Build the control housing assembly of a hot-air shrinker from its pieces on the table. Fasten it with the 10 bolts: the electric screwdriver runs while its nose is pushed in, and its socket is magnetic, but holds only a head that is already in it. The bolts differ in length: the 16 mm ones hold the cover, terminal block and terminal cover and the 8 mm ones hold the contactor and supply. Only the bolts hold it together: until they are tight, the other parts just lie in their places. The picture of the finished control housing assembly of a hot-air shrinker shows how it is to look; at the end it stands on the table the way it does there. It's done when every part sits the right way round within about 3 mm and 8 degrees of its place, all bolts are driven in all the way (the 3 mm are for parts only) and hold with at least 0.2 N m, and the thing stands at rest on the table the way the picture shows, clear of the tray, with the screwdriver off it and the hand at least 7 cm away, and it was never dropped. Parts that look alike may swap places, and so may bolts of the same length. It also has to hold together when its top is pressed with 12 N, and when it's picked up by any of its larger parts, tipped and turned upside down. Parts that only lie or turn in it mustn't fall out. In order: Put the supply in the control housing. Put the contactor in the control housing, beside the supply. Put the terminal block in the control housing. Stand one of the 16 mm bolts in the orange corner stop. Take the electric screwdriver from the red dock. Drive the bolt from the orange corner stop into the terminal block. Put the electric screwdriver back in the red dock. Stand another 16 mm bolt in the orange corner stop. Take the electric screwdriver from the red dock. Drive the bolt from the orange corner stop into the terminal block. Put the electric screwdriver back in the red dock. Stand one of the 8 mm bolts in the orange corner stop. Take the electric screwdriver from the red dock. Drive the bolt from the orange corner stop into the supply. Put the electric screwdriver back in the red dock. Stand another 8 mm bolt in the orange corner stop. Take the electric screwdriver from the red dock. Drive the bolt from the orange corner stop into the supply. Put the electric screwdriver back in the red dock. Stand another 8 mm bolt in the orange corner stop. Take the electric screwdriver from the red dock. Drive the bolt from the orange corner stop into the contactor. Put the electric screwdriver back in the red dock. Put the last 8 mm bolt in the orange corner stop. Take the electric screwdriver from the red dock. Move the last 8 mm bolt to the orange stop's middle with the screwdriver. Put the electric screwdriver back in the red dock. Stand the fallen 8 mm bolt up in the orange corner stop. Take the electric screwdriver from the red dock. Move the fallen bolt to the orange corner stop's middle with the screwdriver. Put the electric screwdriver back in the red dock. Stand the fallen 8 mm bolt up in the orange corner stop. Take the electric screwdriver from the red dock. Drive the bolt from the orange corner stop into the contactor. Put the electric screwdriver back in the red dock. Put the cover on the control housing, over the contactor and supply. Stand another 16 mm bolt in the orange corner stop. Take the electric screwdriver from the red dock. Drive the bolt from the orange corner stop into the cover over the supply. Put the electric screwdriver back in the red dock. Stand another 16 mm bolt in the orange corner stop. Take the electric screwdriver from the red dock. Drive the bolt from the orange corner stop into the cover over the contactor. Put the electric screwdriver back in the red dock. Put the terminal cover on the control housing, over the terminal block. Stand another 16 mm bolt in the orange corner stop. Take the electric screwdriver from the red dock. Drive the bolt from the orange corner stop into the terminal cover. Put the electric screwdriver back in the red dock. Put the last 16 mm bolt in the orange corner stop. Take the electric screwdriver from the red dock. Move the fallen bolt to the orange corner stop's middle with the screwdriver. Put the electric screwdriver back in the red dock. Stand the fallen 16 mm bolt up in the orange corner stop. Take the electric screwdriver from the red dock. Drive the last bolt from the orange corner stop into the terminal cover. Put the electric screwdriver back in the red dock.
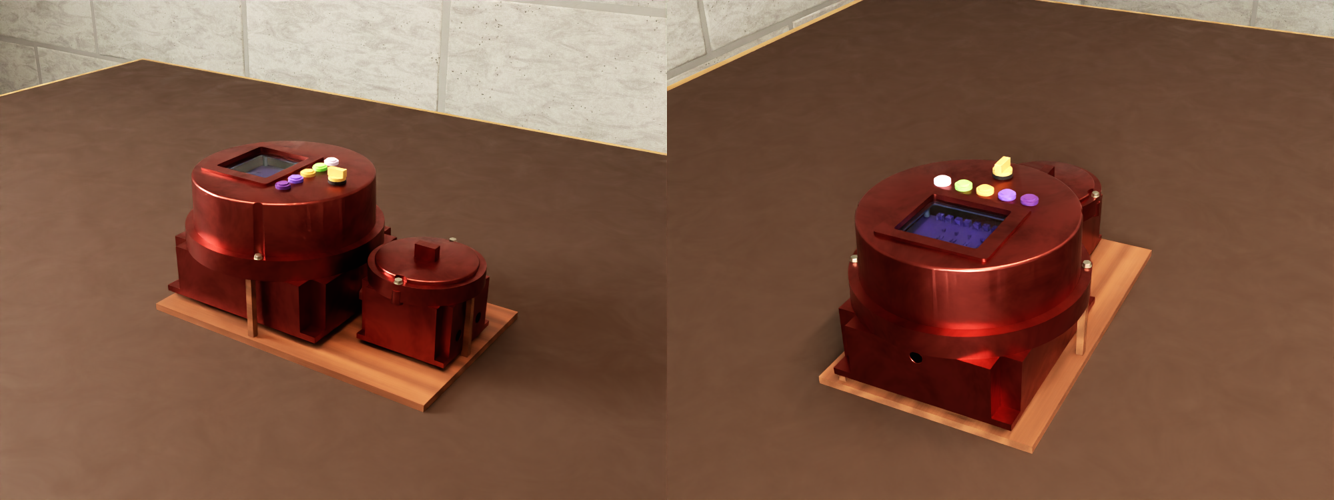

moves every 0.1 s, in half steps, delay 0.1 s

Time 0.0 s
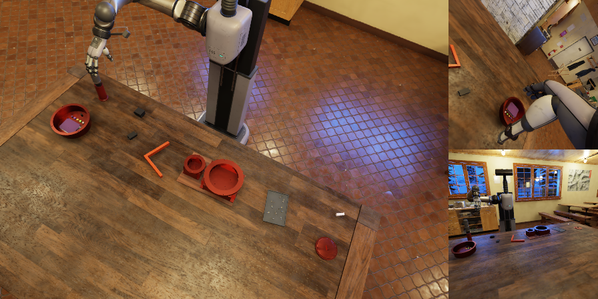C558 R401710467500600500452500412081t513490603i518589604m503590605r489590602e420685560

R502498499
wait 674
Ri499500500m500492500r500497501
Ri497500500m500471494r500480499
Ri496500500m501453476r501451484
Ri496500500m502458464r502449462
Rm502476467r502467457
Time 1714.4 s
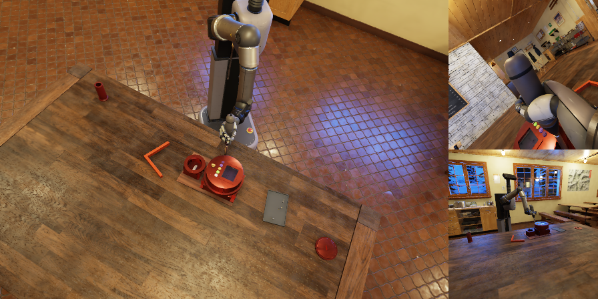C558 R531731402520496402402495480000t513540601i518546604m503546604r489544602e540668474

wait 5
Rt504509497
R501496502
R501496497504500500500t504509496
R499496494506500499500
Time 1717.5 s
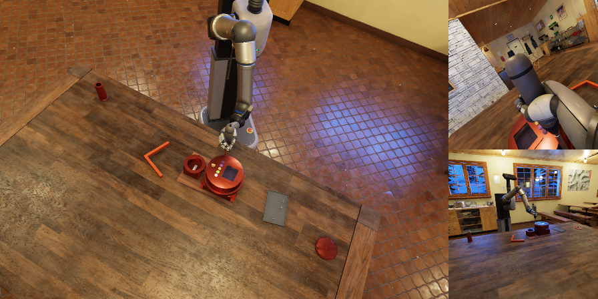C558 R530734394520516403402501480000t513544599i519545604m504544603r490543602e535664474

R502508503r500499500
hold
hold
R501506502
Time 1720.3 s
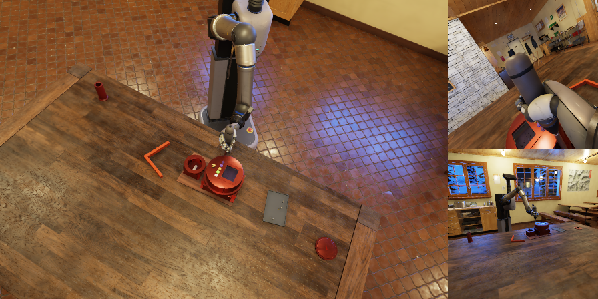C558 R530736394520516403402500480000t513543600i518545604m504543603r490543602e536666473

Ri498480489r500498499
hold
hold
hold
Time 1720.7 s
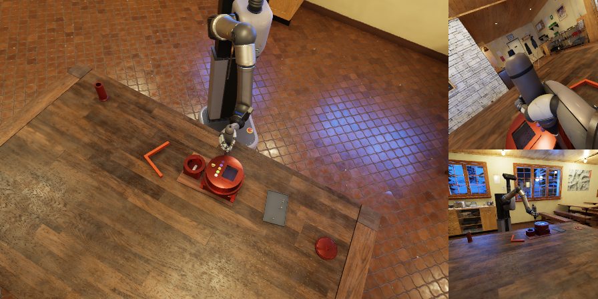C558 R530736394520516403402500480000t513543599i518545604m504543603r490542601e536666473

R501508502
hold
R501506502
hold
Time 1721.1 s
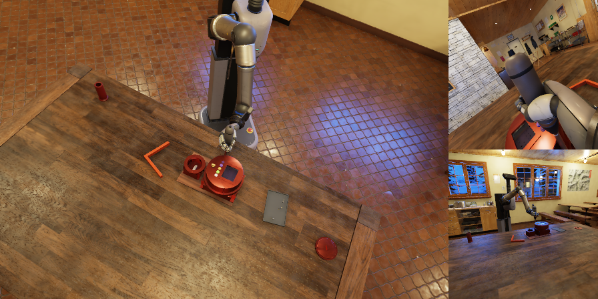C558 R530736394520516403402500480000t513543600i518545604m504543603r490542601e536666473

R501506502
Ri499479488
Rt508519489
hold
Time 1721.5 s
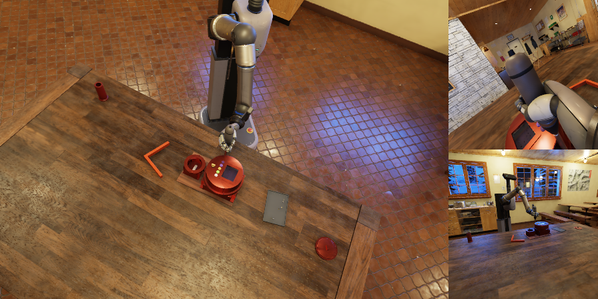C558 R530736394520516403402500480000t513543600i518545604m504543603r490542601e536666473

R501508502
Rr500499500
R501506502
hold
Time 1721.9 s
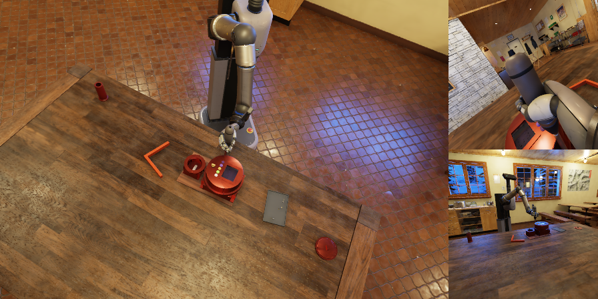C558 R530736394520516403402500480000t513543600i517545604m504543603r490542601e536666473

R501506502
hold
hold
hold
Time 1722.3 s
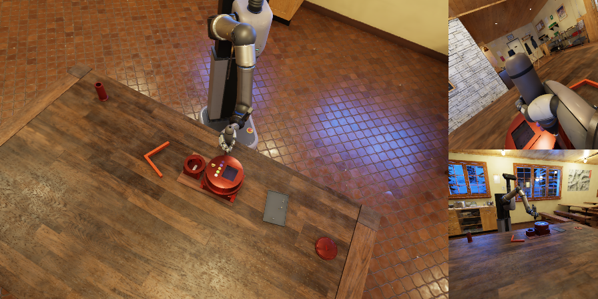C558 R530736394520516403402500480000t513543600i517545604m504543603r490542602e536666473

R501508502
hold
R501506502
hold
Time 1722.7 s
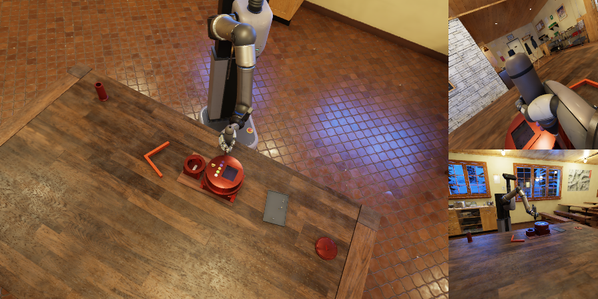C558 R530737394520516403402500480000t513543600i517545604m504543603r490542602e536667473

hold
R501506502
hold
hold
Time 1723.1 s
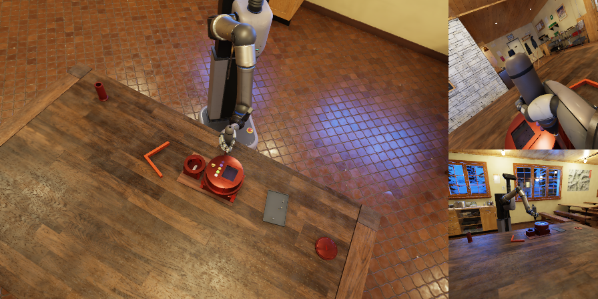C558 R530737394520516403402500480000t513543600i517545604m504543603r489542602e536667473

R501506502
hold
hold
hold
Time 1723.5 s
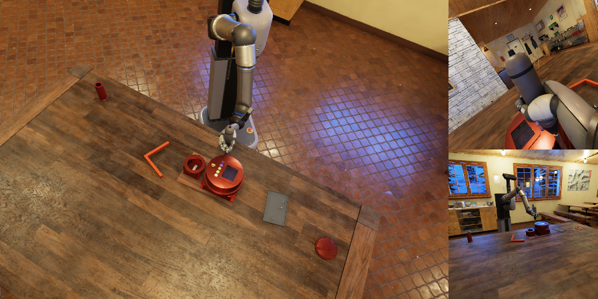C558 R530737394520516403402500479000t513543600i517545604m504543603r489542602e536667473

hold
Re357530455
hold
Rt509519489
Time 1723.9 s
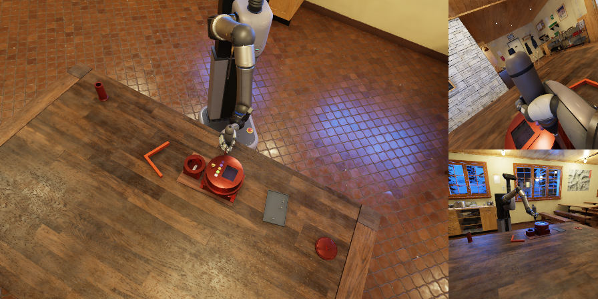C558 R531737394521517404402500479000t513543600i517545604m504543603r489543602e531667471

hold
hold
hold
hold
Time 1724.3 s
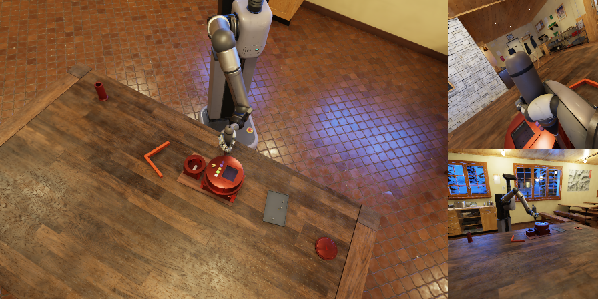C558 R530737394520516403402500480000t513543600i517546604m504543603r490542602e518670468

hold
hold
hold
hold
hold
hold
Rt508518489
hold
hold
Rt508518490
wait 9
Rr501499500
hold
hold
Rr500499500
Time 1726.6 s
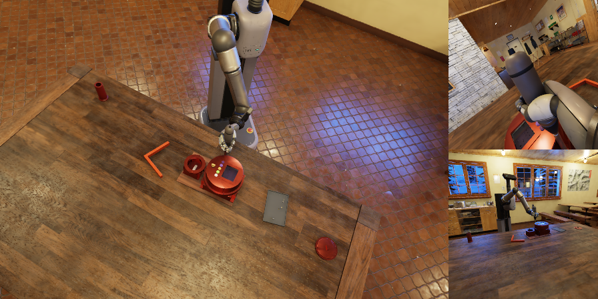C558 R530737394520516403402500480000t513542600i517545604m504543603r490543603e517670468

hold
hold
Rr500499500
hold
Rt508518490
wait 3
R501506502500502500500
R501506502500504500500t508517491
R501508502500506500500
R500506500500506500500
R500506500499506498500
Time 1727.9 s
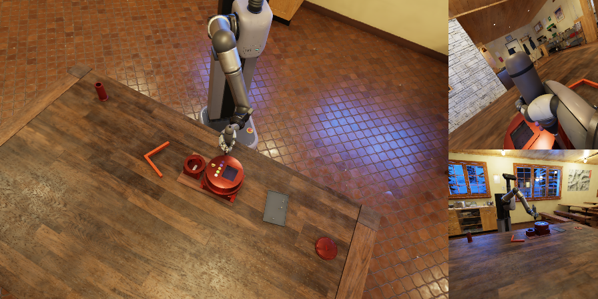C558 R530737394517516403402500482000t513542600i517545604m504543603r490543603e518670467

R500506500499506498500
R501506502500506500500
R501508502500506500500
R501508502500506500500
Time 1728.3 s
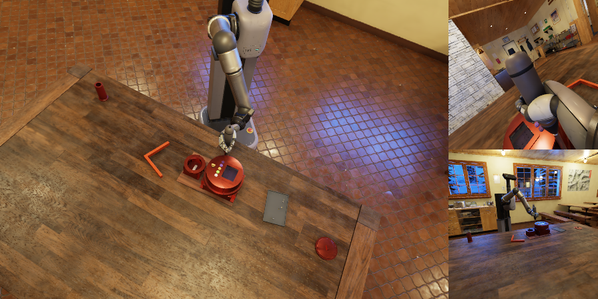C558 R529737394514516402401501486000t513542600i517545604m504543603r490543603e518671467

R501506502500506500500
R500506500500506500500
R500508500500506500500
R500508500499506498500
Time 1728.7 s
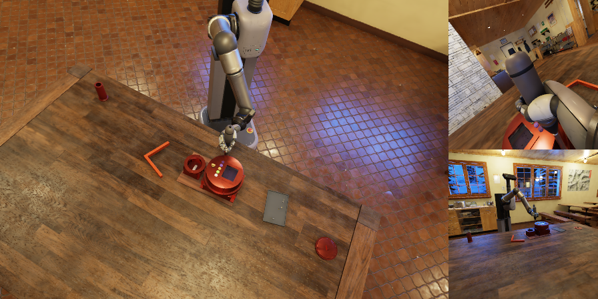C558 R529737394510516402401500490000t513542600i517545604m504543603r490543603e519671467

R499508503499506498500
R501506502500506500500
R501506502500506500500
hold
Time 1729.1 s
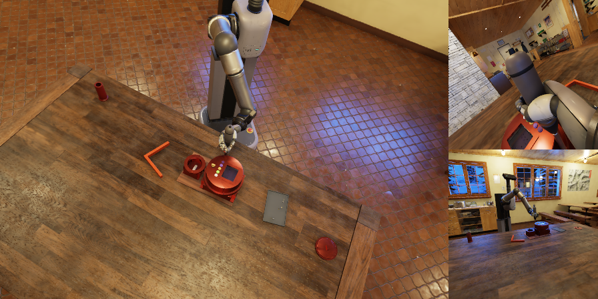C558 R529737394507516402400501493000t513542600i517545604m504543603r490543603e520672467

R500508500
hold
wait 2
Re486516492
Rt509517491
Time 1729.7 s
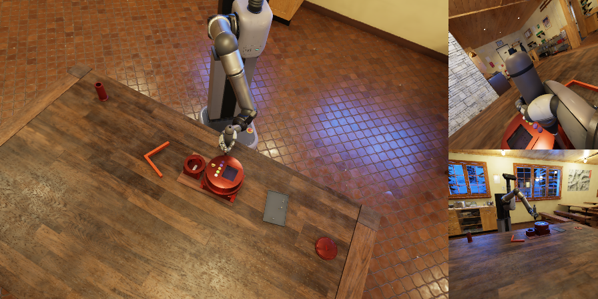C558 R529737394505516402400501495000t513542600i517545604m504543603r490543603e520672466

R501506502500502500500
R501508502500504500500r500498499
R501508502498506501500
R501508502497506499500
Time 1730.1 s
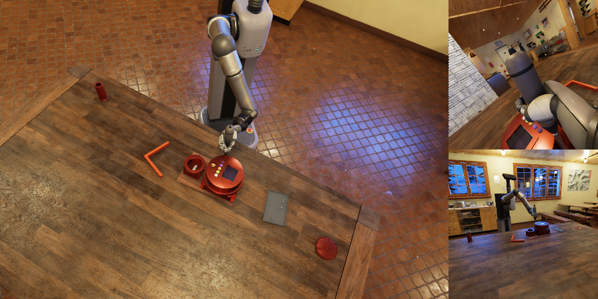C558 R529737394504517401400500496000t513542600i517546604m504542603r490543602e518673466

R500508500499506498500
R500508500500506500500t508516492
R500506500500506500500
R500508500500506500500
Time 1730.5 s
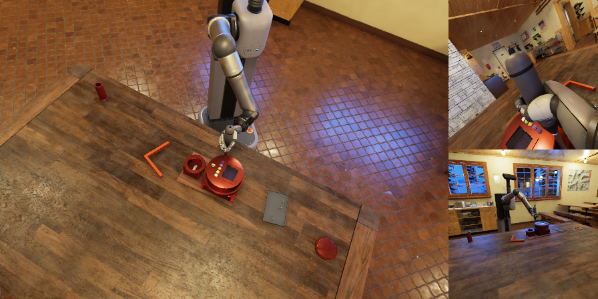C558 R528737394500516401400500500000t513542600i517546604m504542603r490543602e519674466

R500508500499506498500
R501506502498506501500
R501506502498506501500
R501508502500506500500
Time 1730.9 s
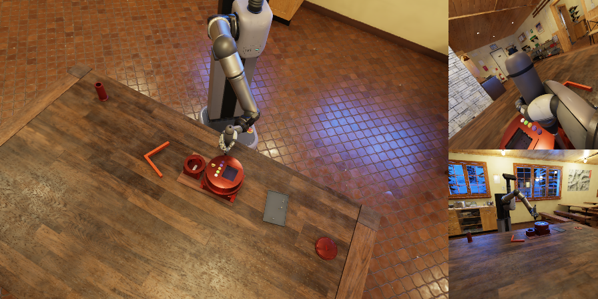C558 R528737394496516401400500504000t513542600i517546604m504542602r490543602e519675465

R500508500499506498500
R500508500500506500500
R500508500500506500500
R500508500500506500500
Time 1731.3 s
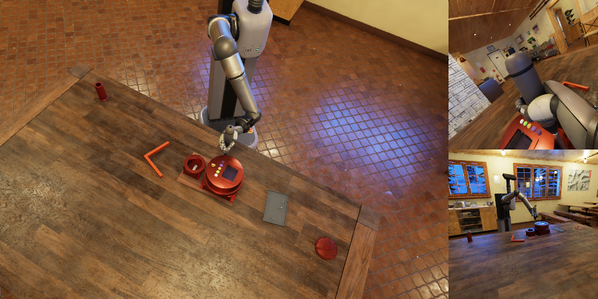C558 R528737394493516402400500507000t513542600i517546604m504542602r490543602e520676465

R500506500497506499500
hold
R501508502
R501508502500500500500
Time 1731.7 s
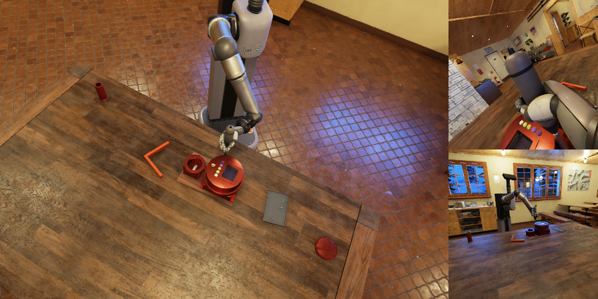C558 R527737394490516402401500511000t513542600i517546604m504542602r490543602e521677465

hold
hold
Re494510494
hold
R500506500500502500500
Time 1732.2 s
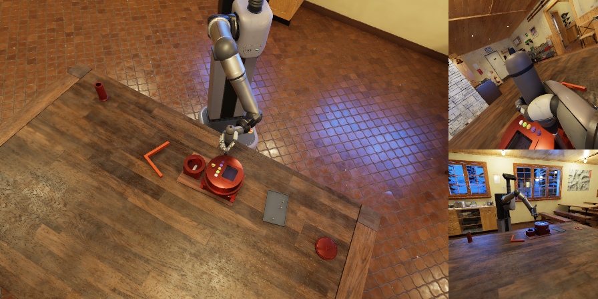C558 R527737394490516402401500510000t513542600i517545604m504542602r490543602e520677465

R500508500500504500500
R500508500498506501500
R501508502498506501500
R501508502500506500500
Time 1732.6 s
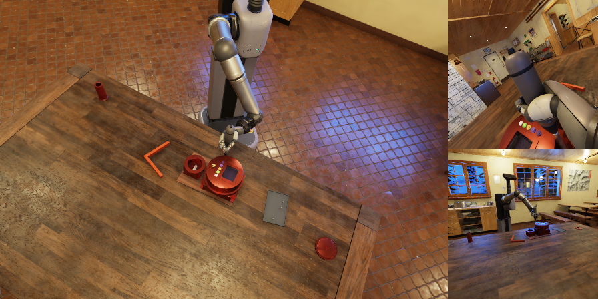C558 R527737394487516402401500513000t513542600i517546604m504542602r490543602e520677464

R500508500499506498500
R498506501499506498500
R498508501498506501500
R501508502498506501500
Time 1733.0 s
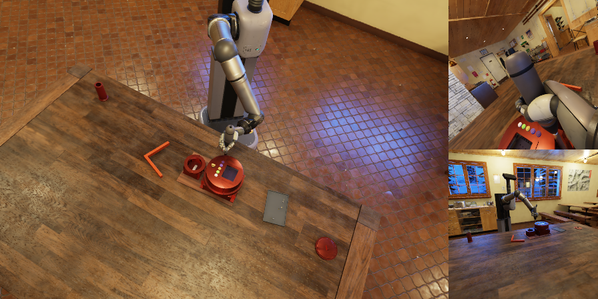C558 R527737394484516403401501517000t513542600i517546604m504542602r490543602e520678464

R501508502500506500500
R500506500500506500500
R500508500500506500500
R500508500498506501500
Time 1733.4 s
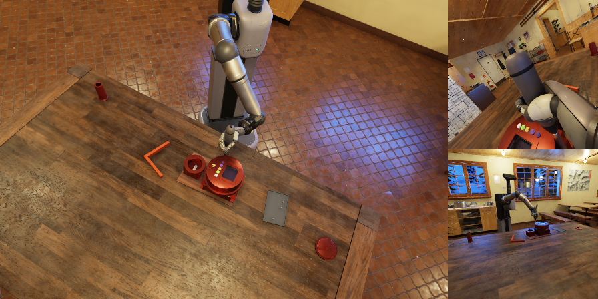C558 R526737394480517403402500520000t513542600i517546604m504542602r490543602e521679464

R501508502498506501500
R498506501498506501500
R498506501500506500500
hold
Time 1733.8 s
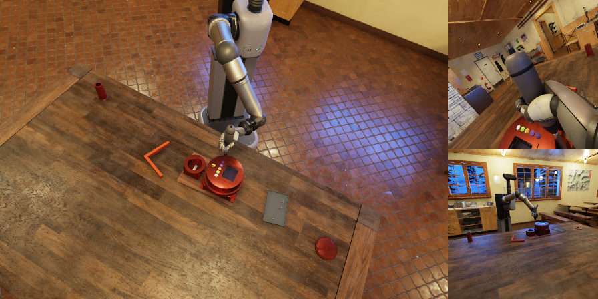C558 R526737394476516404403500524000t513542600i517546604m504542602r490543602e522680464

hold
Rt508516492
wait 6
R501502502
R501496502t508515492
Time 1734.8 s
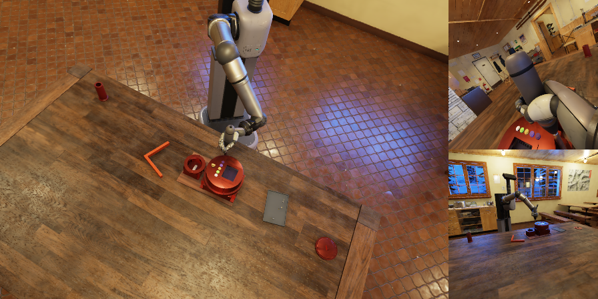C558 R526737394475517405403500525000t513542600i517546604m504542602r490543602e522680464

R501492502
R501486502
R503480505
R503472508t508515493
